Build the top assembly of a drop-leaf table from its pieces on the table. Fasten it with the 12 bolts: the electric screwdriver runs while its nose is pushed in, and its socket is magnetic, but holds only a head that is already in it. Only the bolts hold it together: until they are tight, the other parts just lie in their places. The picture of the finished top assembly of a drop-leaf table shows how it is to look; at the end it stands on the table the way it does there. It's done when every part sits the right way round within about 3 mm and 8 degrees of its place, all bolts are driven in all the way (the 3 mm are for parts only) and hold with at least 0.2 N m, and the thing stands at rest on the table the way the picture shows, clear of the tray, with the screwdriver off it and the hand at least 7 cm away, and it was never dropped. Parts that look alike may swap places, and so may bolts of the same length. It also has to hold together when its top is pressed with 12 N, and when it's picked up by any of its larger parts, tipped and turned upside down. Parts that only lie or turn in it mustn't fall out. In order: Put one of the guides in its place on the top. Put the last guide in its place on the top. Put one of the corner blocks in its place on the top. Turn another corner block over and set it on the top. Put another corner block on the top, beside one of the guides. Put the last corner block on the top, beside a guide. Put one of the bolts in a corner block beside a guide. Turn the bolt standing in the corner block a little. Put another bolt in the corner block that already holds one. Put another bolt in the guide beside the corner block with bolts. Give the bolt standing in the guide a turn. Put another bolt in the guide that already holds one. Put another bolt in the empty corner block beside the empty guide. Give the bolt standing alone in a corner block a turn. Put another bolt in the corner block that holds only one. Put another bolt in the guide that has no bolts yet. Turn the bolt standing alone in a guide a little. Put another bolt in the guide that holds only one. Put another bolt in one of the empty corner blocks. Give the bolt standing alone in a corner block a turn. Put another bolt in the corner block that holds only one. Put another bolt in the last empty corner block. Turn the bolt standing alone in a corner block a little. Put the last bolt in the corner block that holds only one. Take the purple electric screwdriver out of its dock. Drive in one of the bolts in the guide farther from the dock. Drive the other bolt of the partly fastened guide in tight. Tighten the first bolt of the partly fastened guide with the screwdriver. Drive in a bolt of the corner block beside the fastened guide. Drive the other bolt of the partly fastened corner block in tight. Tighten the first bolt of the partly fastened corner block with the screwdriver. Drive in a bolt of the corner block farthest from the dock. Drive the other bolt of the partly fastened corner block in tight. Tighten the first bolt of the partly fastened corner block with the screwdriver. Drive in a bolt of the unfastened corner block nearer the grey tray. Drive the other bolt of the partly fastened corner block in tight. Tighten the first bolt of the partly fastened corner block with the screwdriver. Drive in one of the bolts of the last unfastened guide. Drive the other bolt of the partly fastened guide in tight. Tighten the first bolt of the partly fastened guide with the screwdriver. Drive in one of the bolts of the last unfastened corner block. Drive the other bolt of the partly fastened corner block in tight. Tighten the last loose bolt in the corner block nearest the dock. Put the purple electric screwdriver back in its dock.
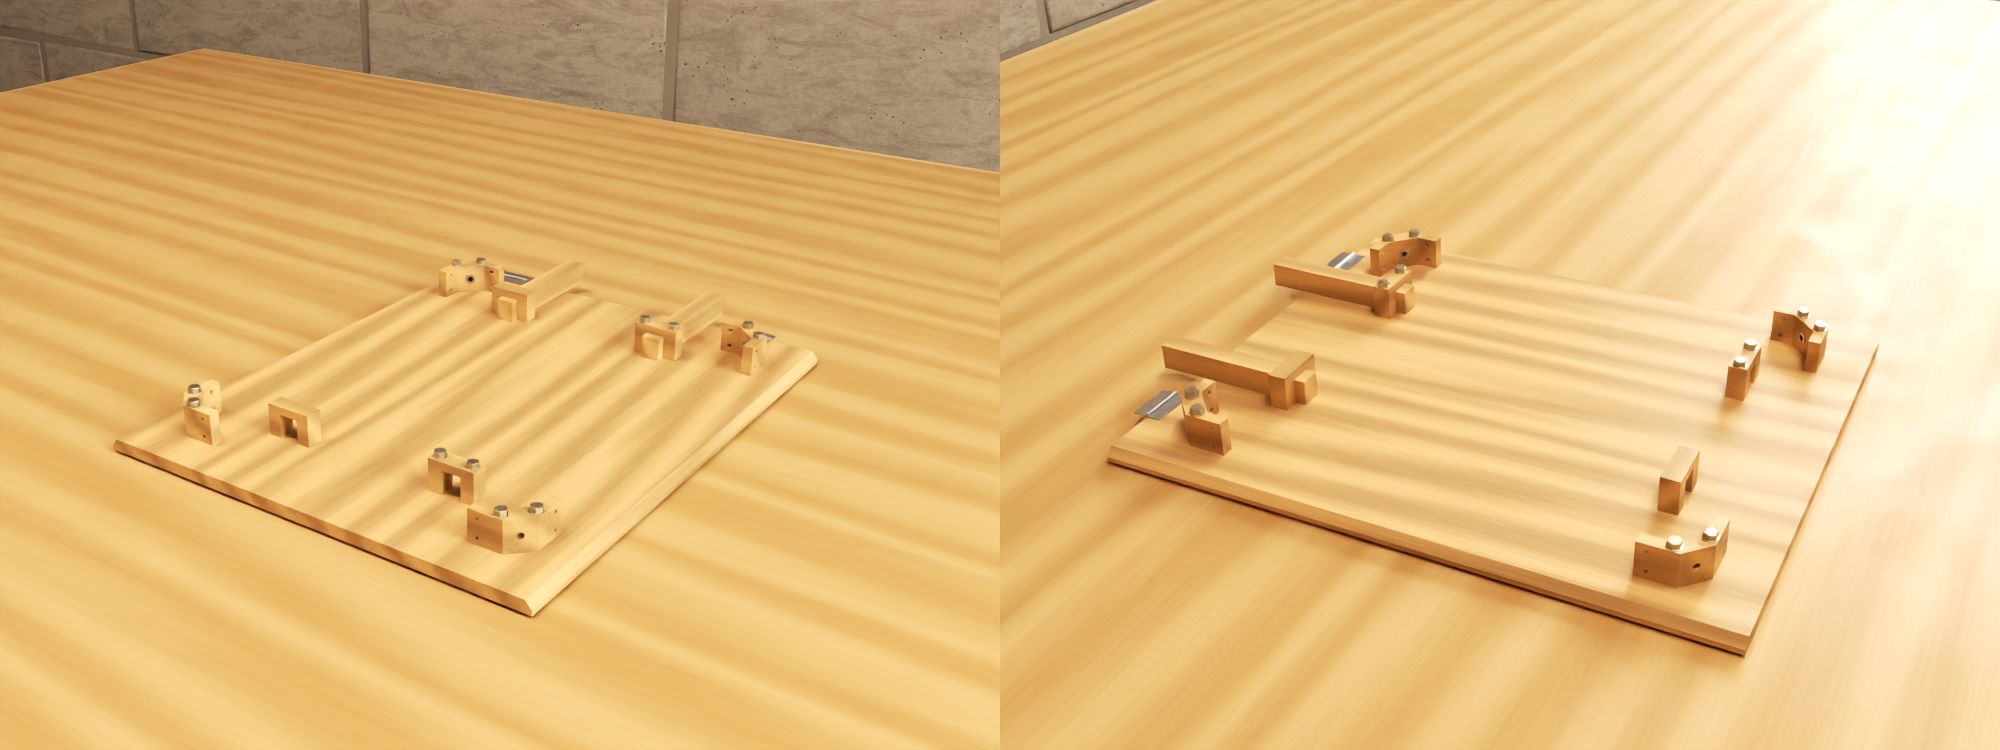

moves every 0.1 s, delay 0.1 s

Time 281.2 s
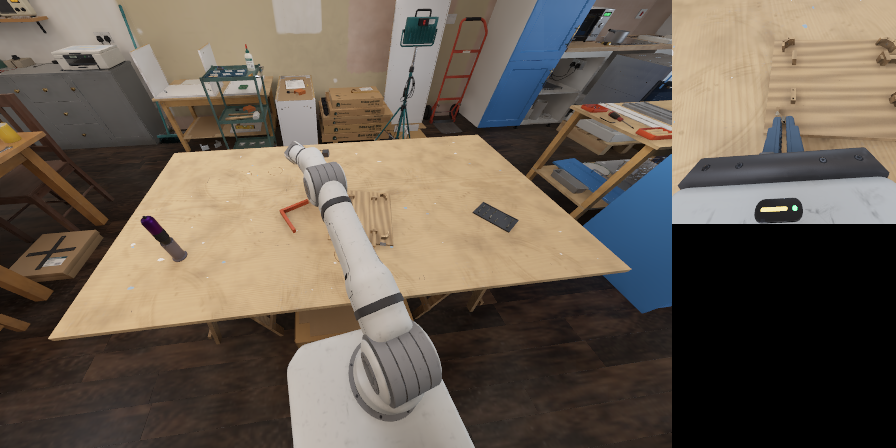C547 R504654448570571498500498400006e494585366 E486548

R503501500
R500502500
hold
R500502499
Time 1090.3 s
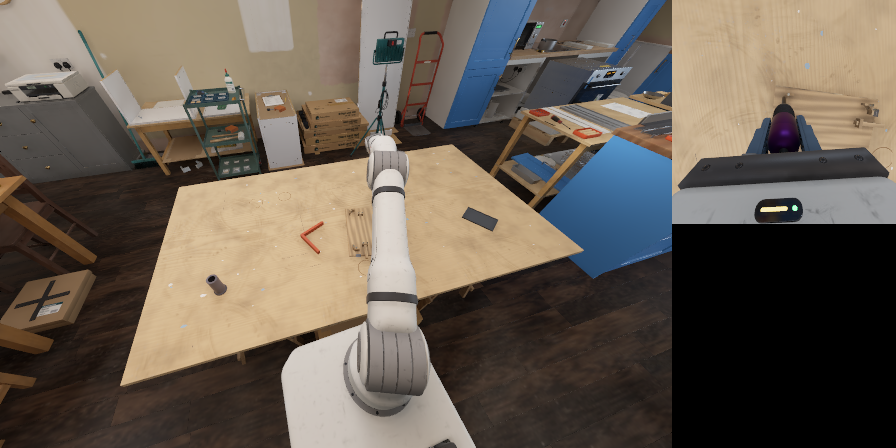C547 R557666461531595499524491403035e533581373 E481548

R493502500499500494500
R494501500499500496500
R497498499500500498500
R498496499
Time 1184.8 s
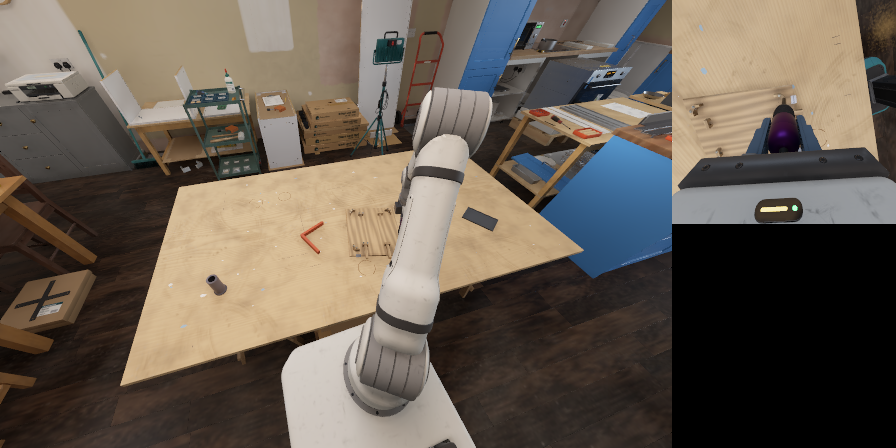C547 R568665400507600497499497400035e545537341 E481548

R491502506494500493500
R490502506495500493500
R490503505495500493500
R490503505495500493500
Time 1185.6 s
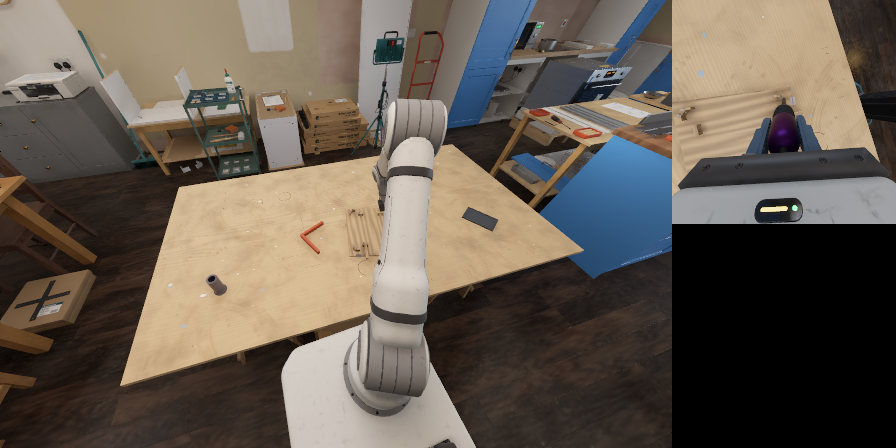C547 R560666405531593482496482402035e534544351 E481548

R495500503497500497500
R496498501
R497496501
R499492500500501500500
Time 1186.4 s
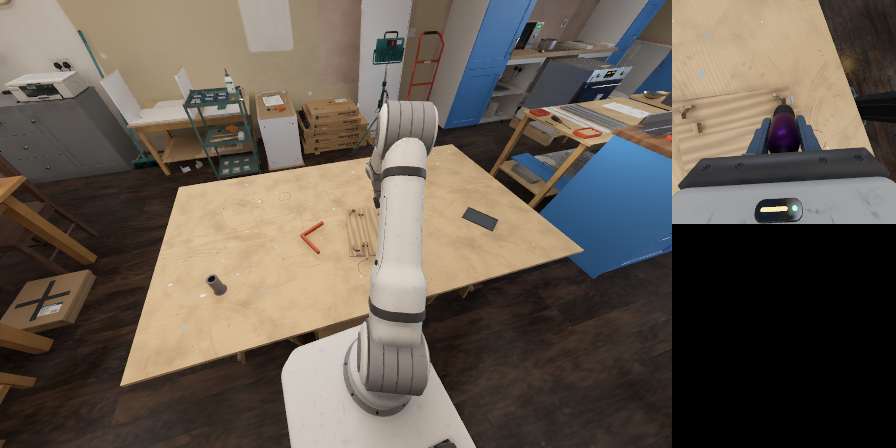C547 R558663406534592478495479402035e531545352 E481548

R469491498507500510500
R461493497508500513500
R457493497509500514500
R458493497509500514500
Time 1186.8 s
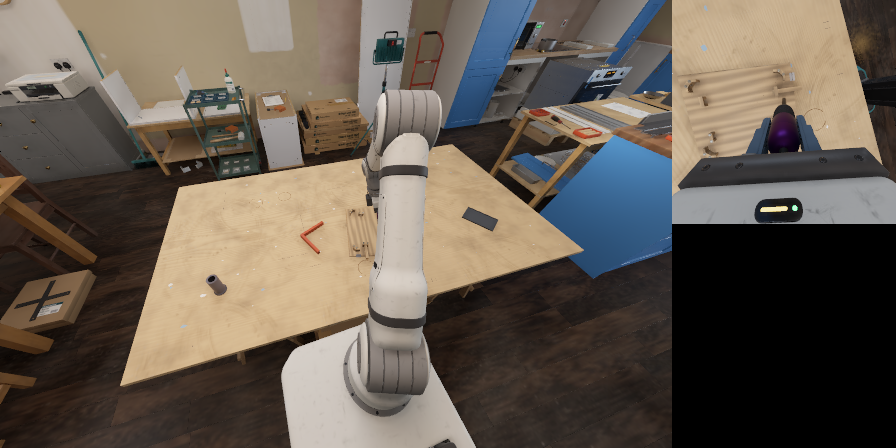C547 R544660405520597488498488401035e529539346 E481548

R462494498509500513500
R471498498507500510500
R481502498504500506500
R491502499502500503500
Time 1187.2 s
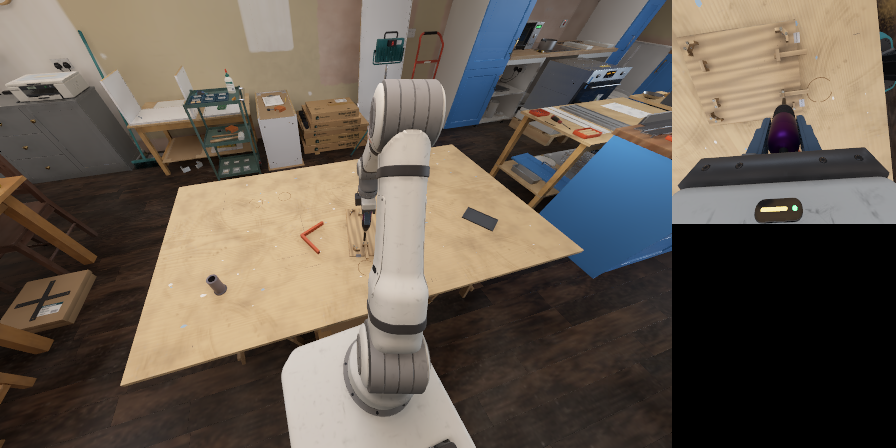C547 R531659404506600498499498400035e526534340 E481548

R497500500
hold
hold
hold
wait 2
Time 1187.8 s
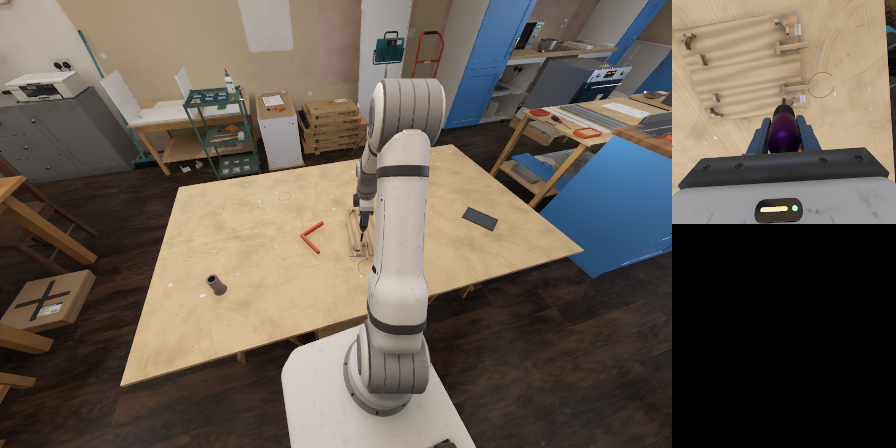C547 R529659404503600500499500400035e526534339 E481548

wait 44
R502500500
R505503499
R507503499
R507503499
R505501500
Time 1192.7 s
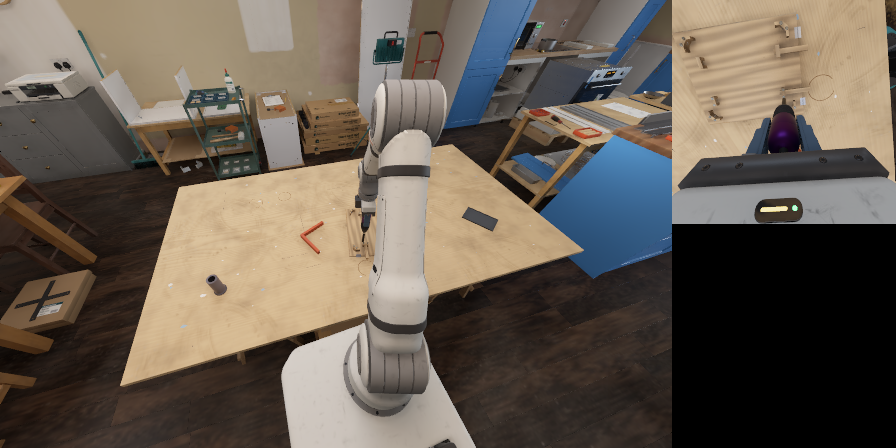C547 R531661404503600500499500400035e527534340 E481548

R502501500
R500501500
hold
R500501500
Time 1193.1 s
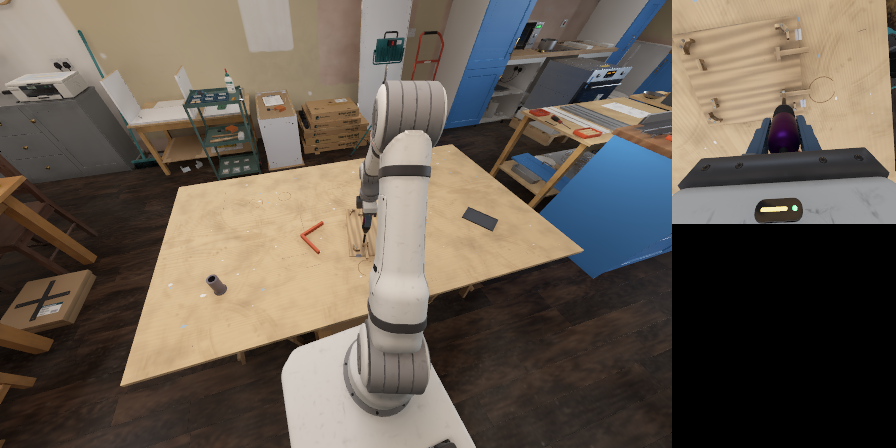C547 R532662404503600500499500400035e527534341 E481548

R500501500
R500501500
R500501499
R500501499
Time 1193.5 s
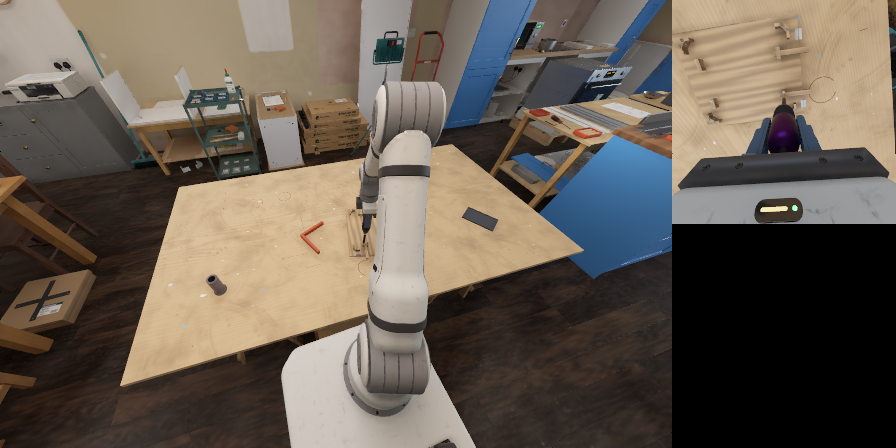C547 R532663404503600500499500400035e527535341 E481548

R500502499
R500503500
hold
R500503500
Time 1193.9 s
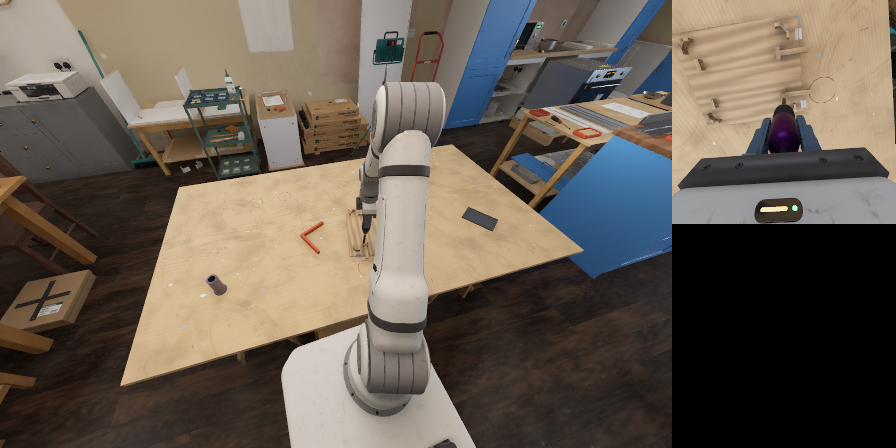C547 R532663404503600500499500400035e527535342 E481548

hold
hold
hold
R500502500
hold
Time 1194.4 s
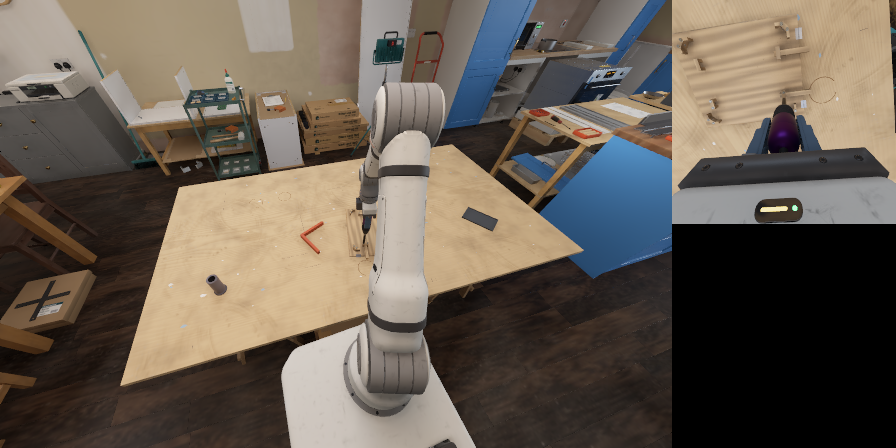C547 R532663404503600500499500400035e527535342 E481548

hold
hold
R500502499
hold
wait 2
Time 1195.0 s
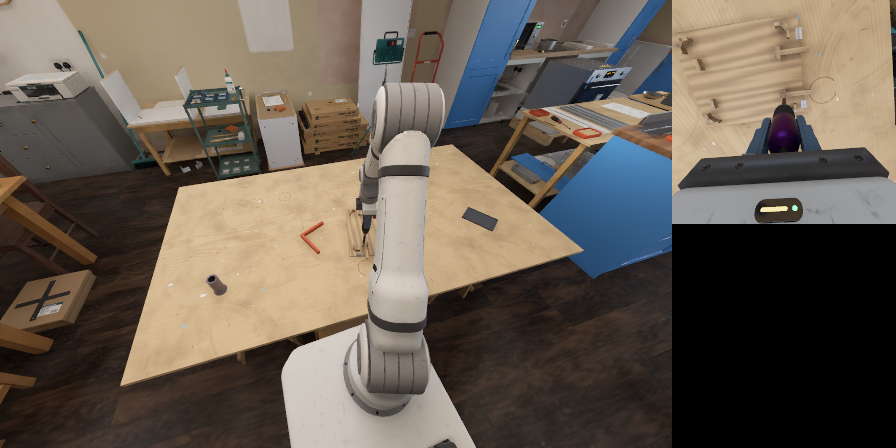C547 R532664404503600500499500400035e527535342 E481548

hold
hold
R500502500
R500503500
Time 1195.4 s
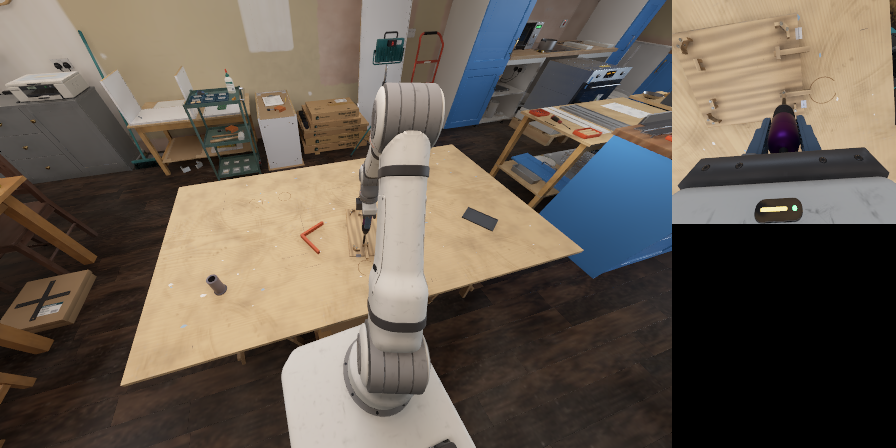C547 R532664404503600500499500400035e527535342 E481548

R500504500
R500504500
hold
hold
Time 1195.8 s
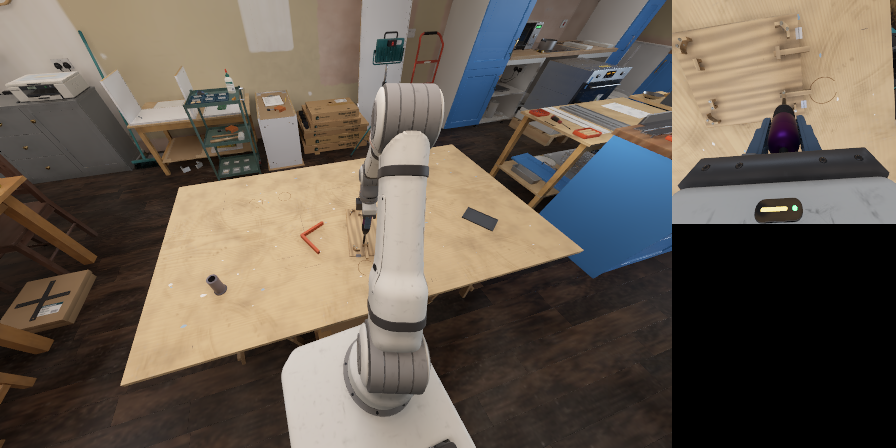C547 R532664404503600500499500400035e527536343 E481548

hold
R500504500
hold
hold
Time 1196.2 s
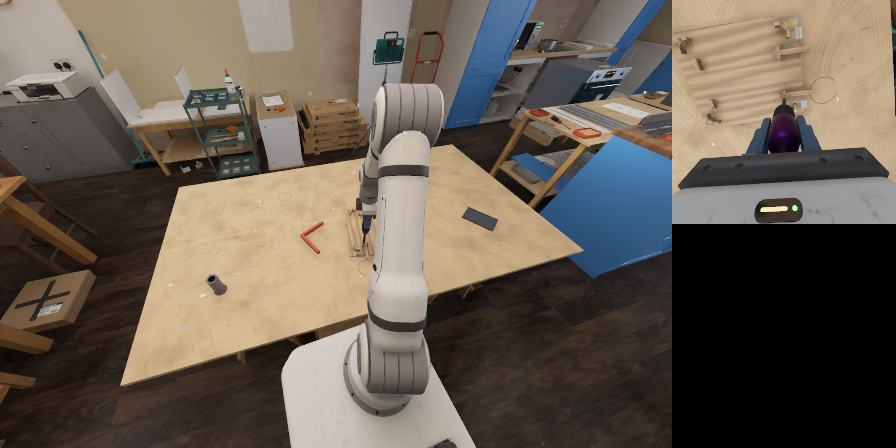C547 R532664404503600500499500400035e527536343 E481548

hold
hold
hold
R500503499
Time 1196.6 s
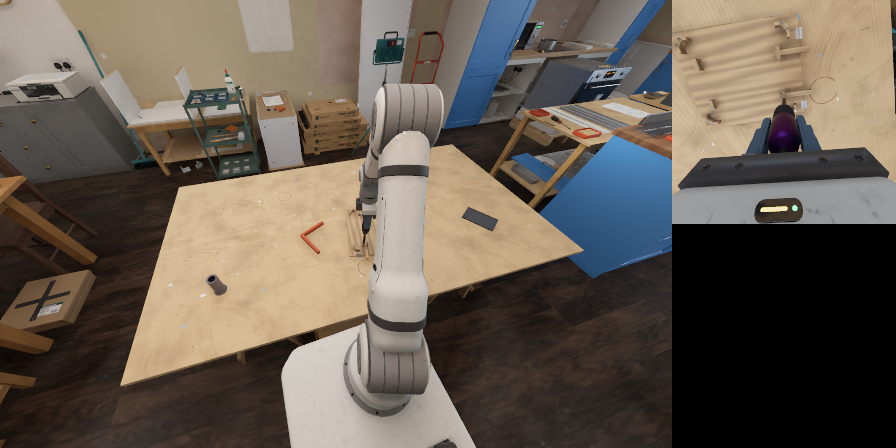C547 R532664404503600500499500400035e527536343 E481548

hold
hold
R500504500
hold
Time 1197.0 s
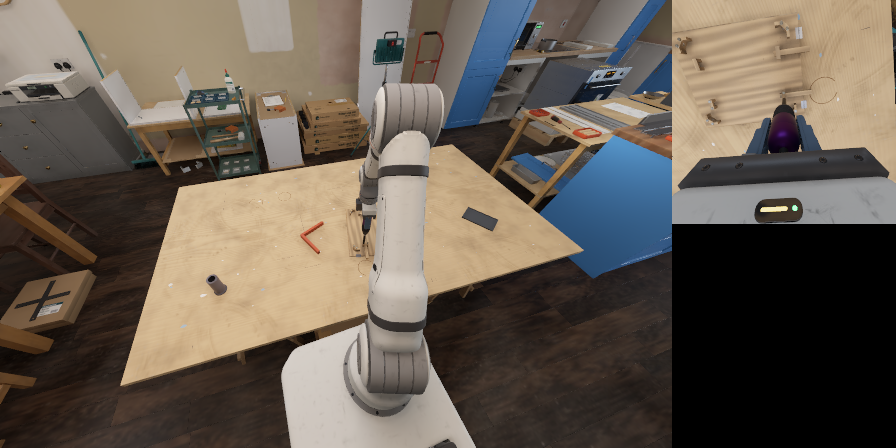C547 R532664404503600500499500400035e527536343 E481548

hold
hold
hold
hold
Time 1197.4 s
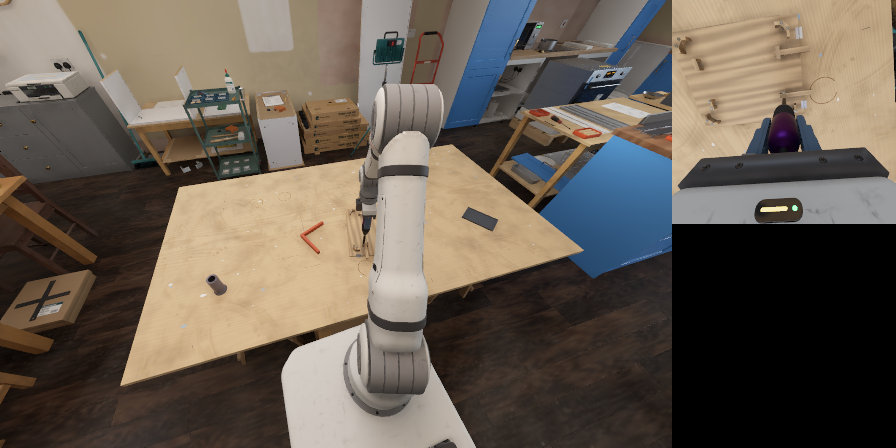C547 R532665404503600500499500400035e527536343 E481548

hold
hold
hold
hold
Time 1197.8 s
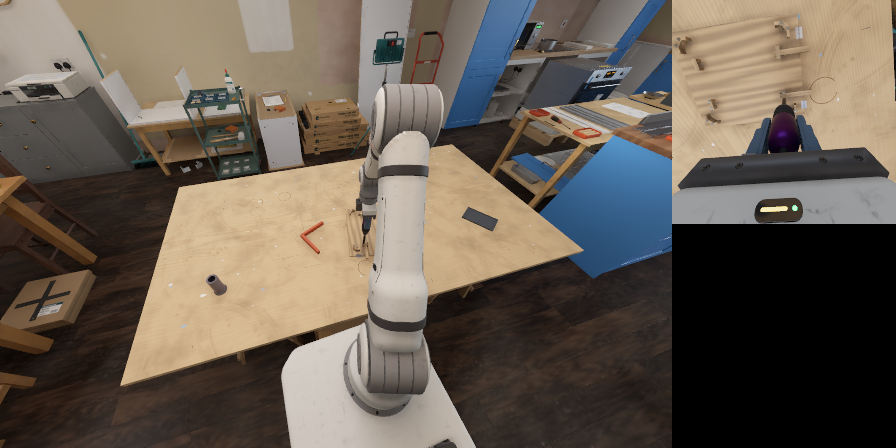C547 R532665404503600500499500400035e527536343 E481548

hold
hold
R500504500
R500503500
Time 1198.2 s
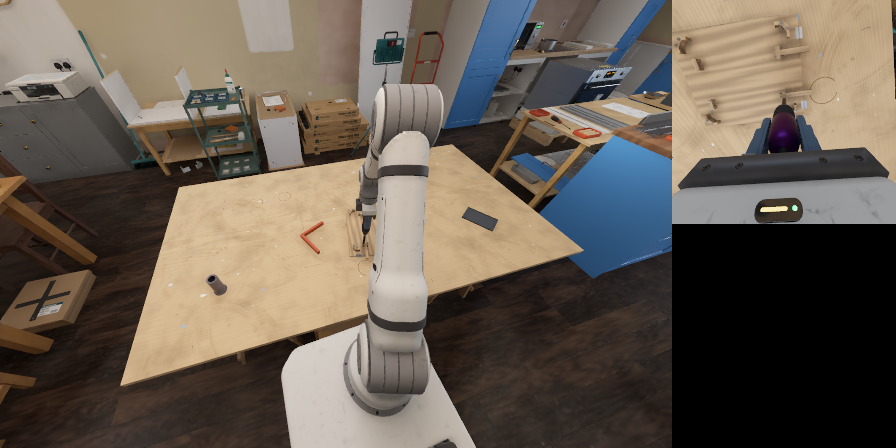C547 R532665404503600500499500400035e527536343 E481548

R500502499
R500500499
R500500499
R500500500
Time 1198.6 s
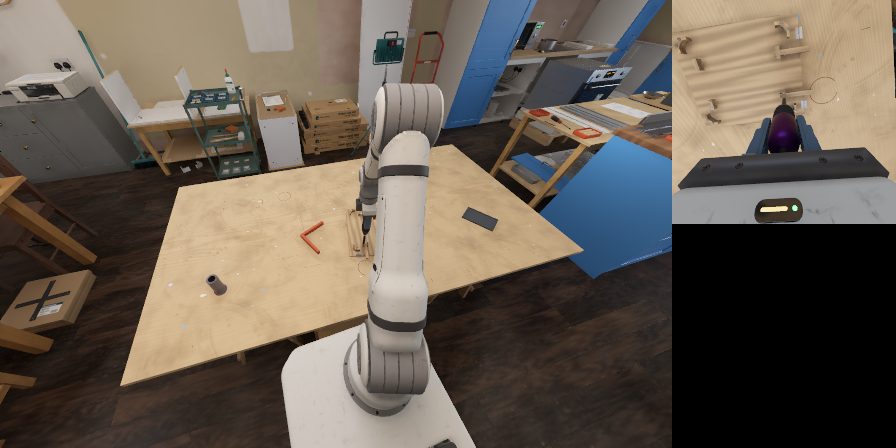C547 R532664404503600500499500400035e527536343 E481548

hold
hold
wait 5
R498500501499500499500
R497499502498500497500
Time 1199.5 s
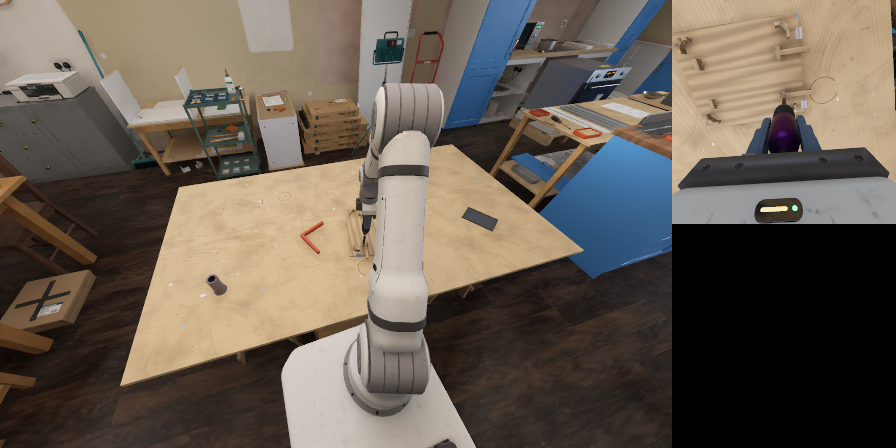C547 R532664404503600500499500400035e527536343 E481548

R494500504496500495500
R493500505495500494500
R492501506494500493500
R491501507493500493500
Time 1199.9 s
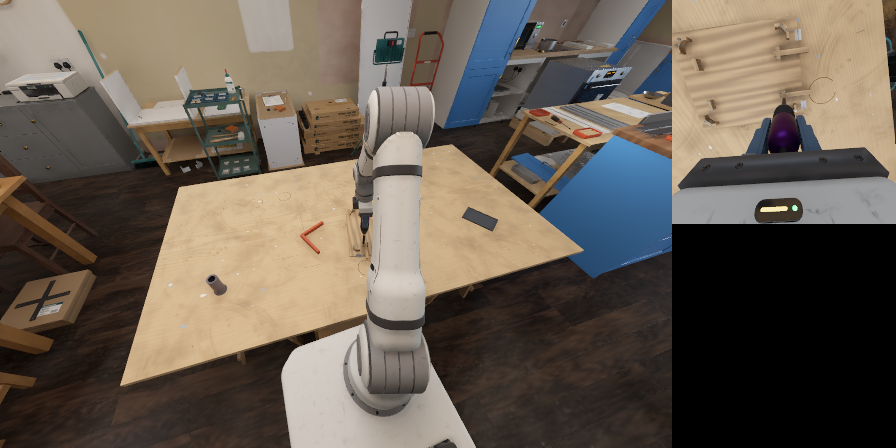C547 R530664405508600496499497400035e524538345 E481548

R491502507493500493500
R491502507493500493500
R491502506494500493500
R491502506494500494500
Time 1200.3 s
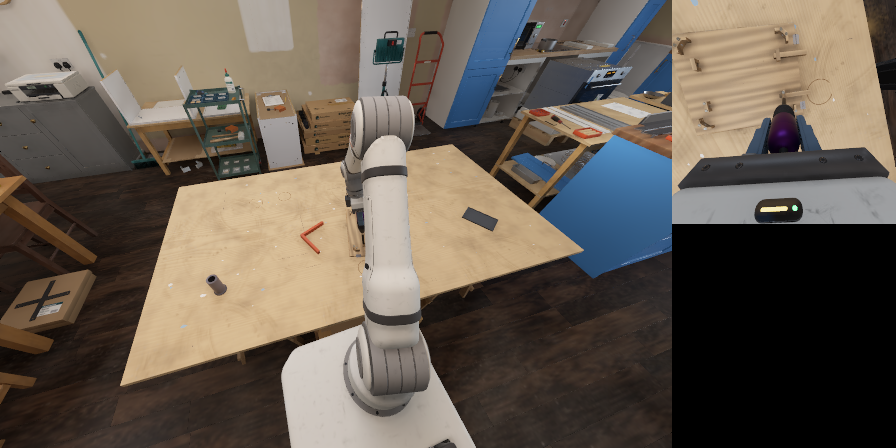C547 R527665408519597487498488401035e519543350 E481548

R491502506494500494500
R492502506495500494500
R494501505496500495500
R496499503497500497500
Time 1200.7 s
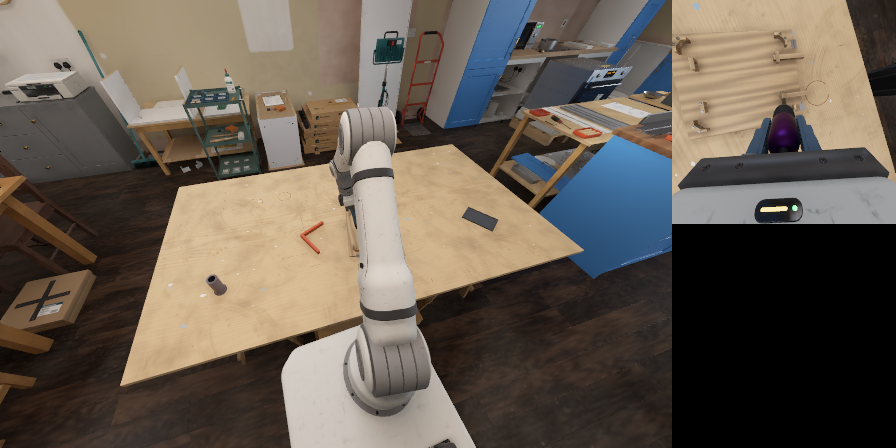C547 R523666411529593479496479402035e514549355 E481548

R498497502
R498495501499500499500
R499492500
R500490500
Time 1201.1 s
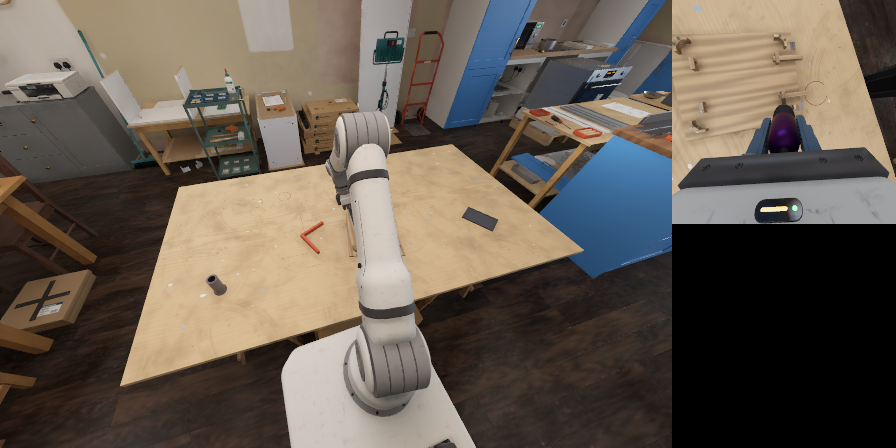C547 R522666412532591476495476403035e513552356 E481548

R502489499501500501500
R504489497503500503500
R509491494505500507500
R514492490508500510500
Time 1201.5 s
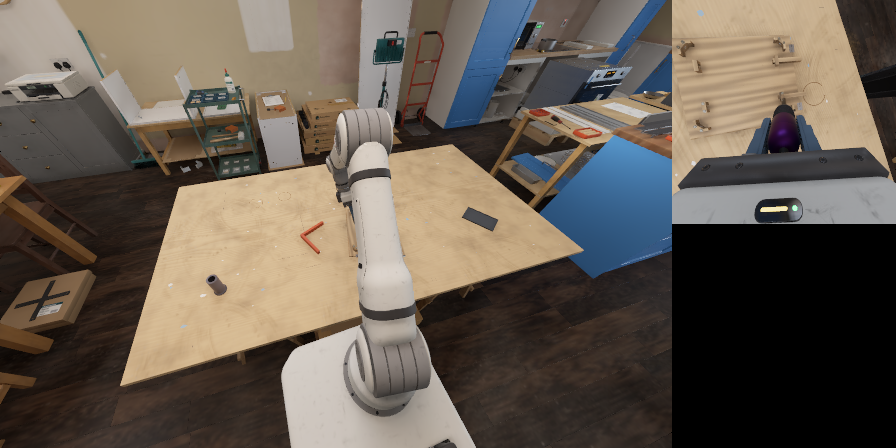C547 R522662412532592476496476403035e514549354 E481548

R517494487510501512500
R518494487510500513500
R517494488510500512500
R516494489509500511500
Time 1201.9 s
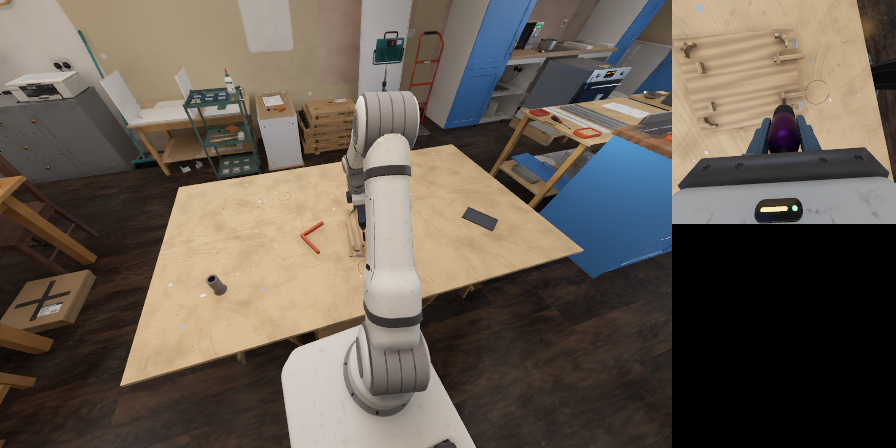C547 R528660407516598489498489401035e522539346 E481548

R511497491507500508500
R507501495504500505500
R503503498502500502500
hold
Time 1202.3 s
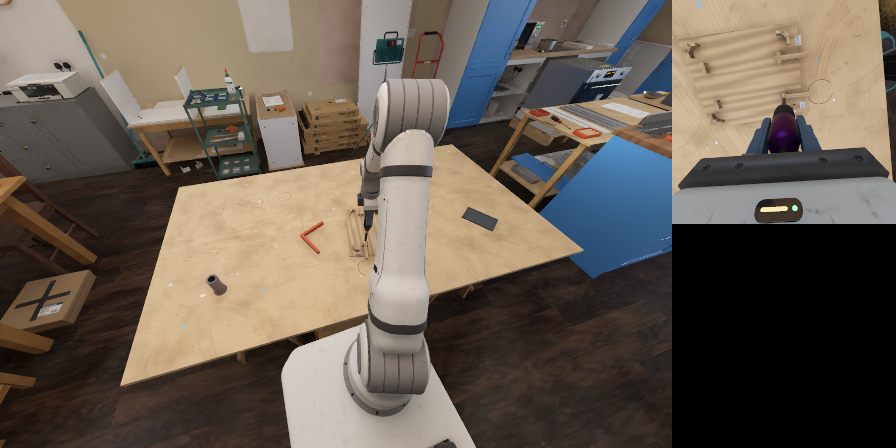C547 R533659404504600499499499400035e528534340 E481548

hold
hold
hold
hold
hold
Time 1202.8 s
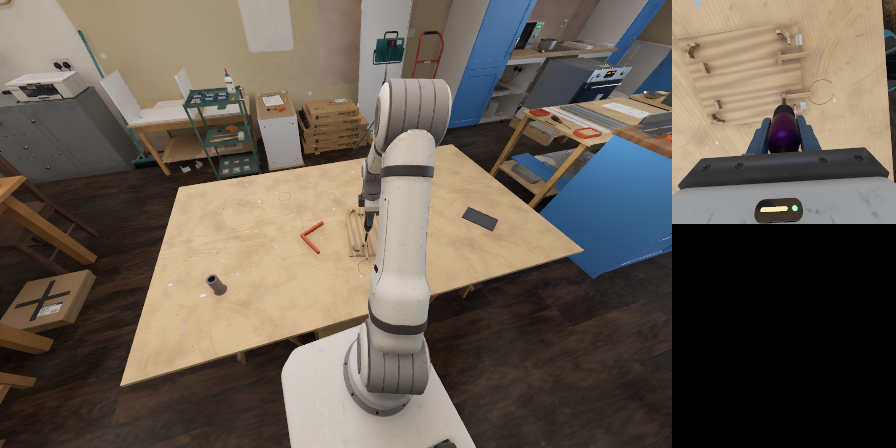C547 R534660404503600500499500400035e528534340 E481548

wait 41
R502499500
R504501500
R506502500
R505502500
R504502499
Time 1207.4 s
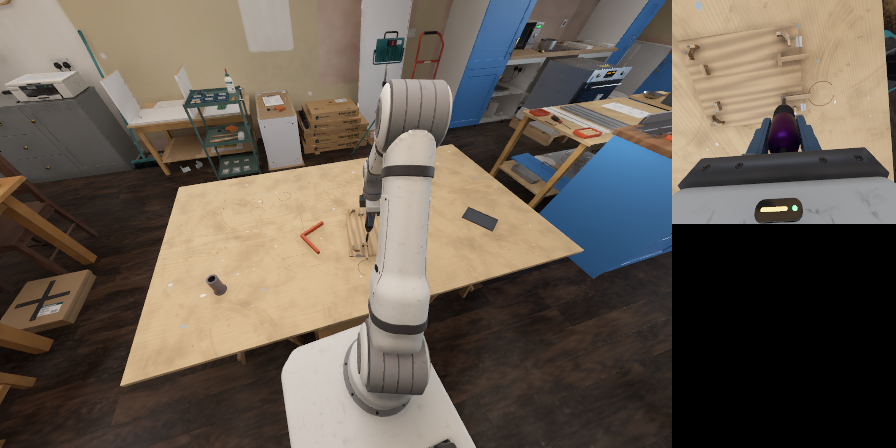C547 R535660404503600500499500400035e529534340 E481548

R502502499
hold
R500501500
R499501500
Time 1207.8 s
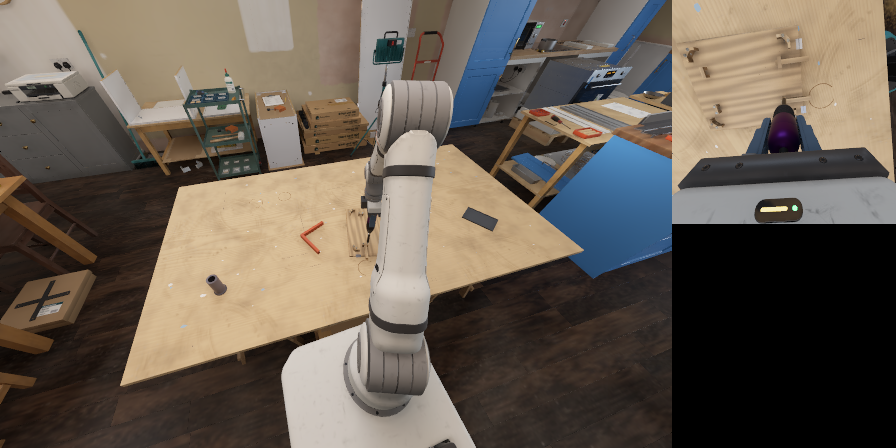C547 R536662404503600500499500400035e529534341 E481548

R499501500
R500501500
hold
R501501500
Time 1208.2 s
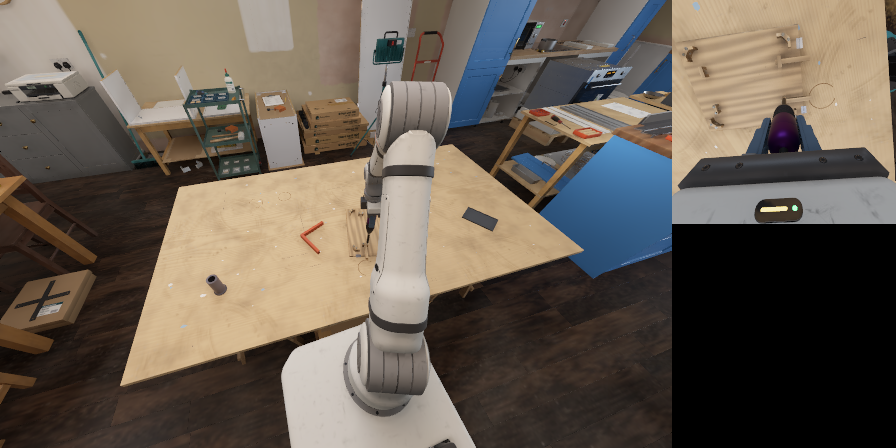C547 R536662404503600500499500400035e529535341 E481548

R500502500
hold
R500503499
R500502500
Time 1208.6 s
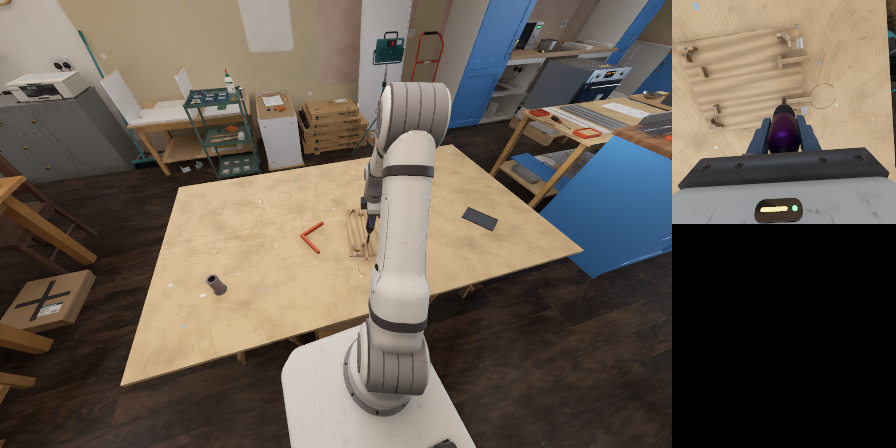C547 R536663404503600500499500400035e529535342 E481548

hold
hold
R500502500
hold
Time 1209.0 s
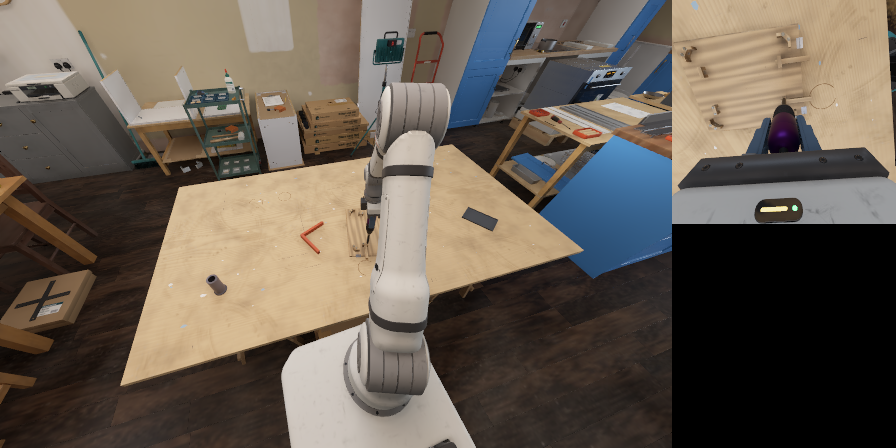C547 R536663404503600500499500400035e529536342 E481548

hold
R500502500
hold
hold
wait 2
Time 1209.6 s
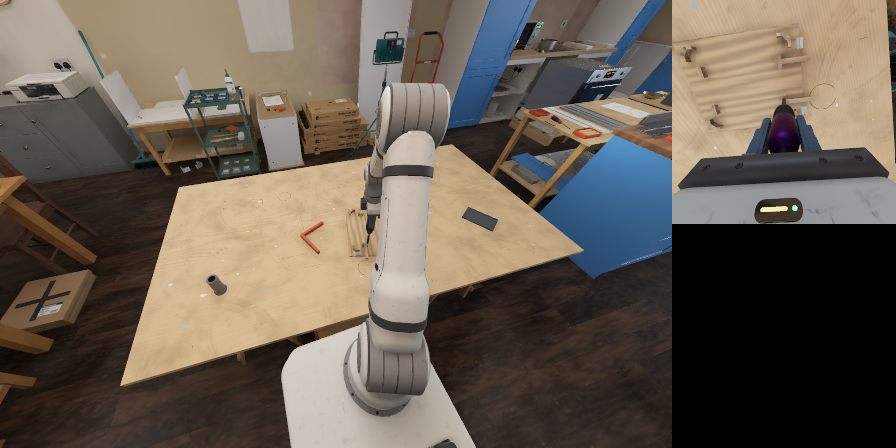C547 R536663404503600500499500400035e529536342 E481548

hold
hold
hold
R500503500
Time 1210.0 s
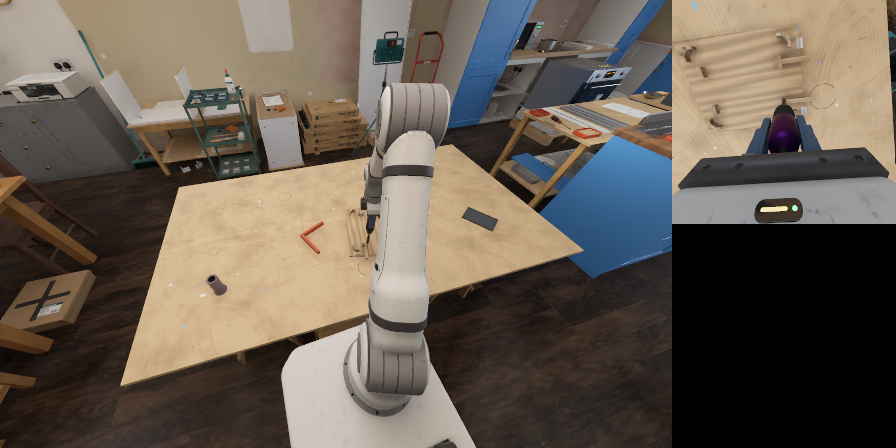C547 R536664404503600500499500400035e529536342 E481548

hold
R500504500
hold
hold
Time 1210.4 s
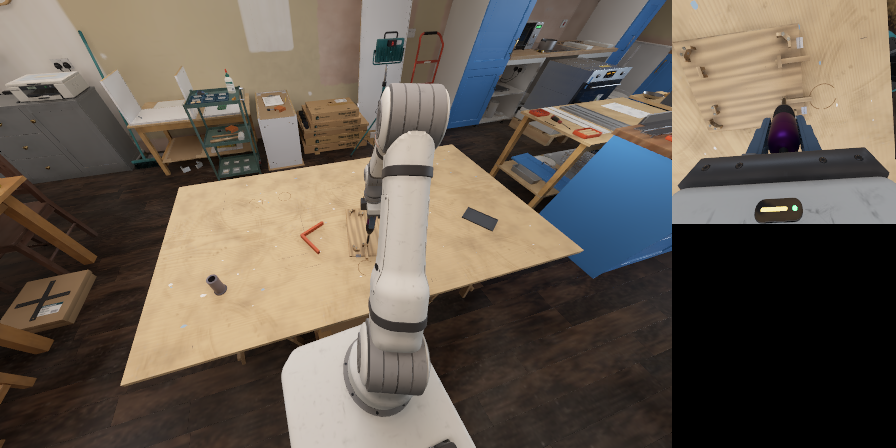C547 R536664404503600500499500400035e529536342 E481548

hold
R500503500
hold
hold
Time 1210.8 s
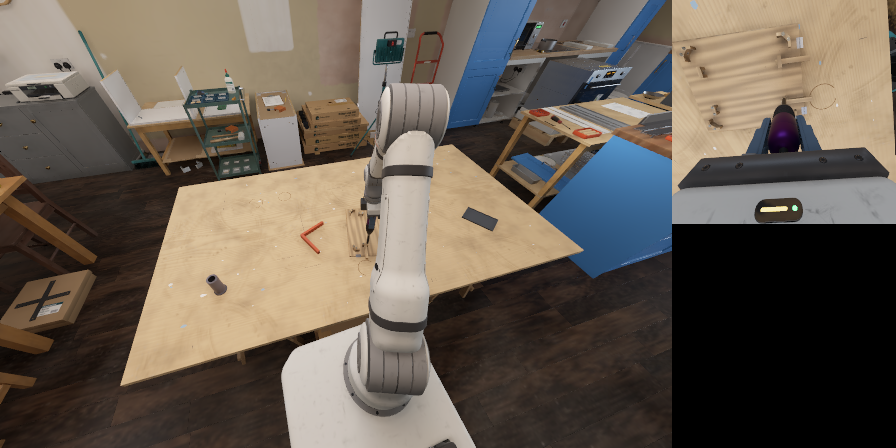C547 R536664404503600500499500400035e529536343 E481548

R500503500
hold
hold
hold
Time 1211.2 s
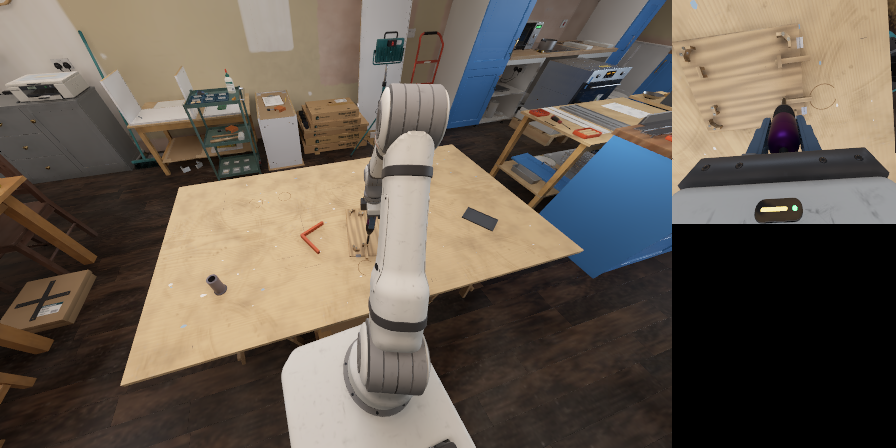C547 R536664404503600500499500400035e529536343 E481548

hold
hold
hold
hold
